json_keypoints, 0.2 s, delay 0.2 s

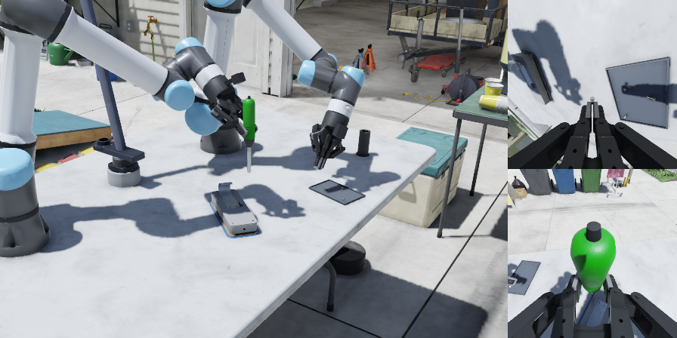R 431 41 262, 79 -12 -60, -15 -99 1, 31. L 526 304 100, -5 -53 -84, 53 70 -48, 2. Camera 1243 -1134 758, -51 76 -40, 83 56 2
{"right": {"points": [336.0, 56.2, 334.5, 434.5, 66.9, 262.1, 426.9, 16.0, 262.6]}, "left": {"points": [531.5, 368.1, 201.6, 531.4, 311.8, 95.0, 519.8, 296.4, 105.4]}}

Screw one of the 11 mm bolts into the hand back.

{"right": {"points": [335.6, 56.3, 335.1, 433.5, 62.2, 262.9, 427.4, 20.9, 263.3]}, "left": {"points": [523.8, 361.1, 197.9, 521.5, 296.6, 96.2, 516.4, 281.3, 108.0]}}
